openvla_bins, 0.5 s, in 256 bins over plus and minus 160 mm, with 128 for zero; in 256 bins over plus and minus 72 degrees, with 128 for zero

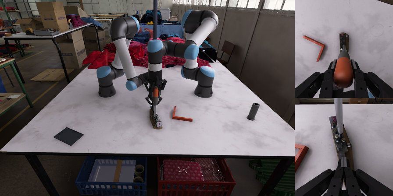R 46 65 1115, -2 98 -21, -100 -1 4, 0. L 47 -31 940, 3 86 51, -98 14 -17, 35. Camera 686, -1 -85 -52

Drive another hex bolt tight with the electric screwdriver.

128 128 128 128 128 128 0 128 128 129 128 128 128 77
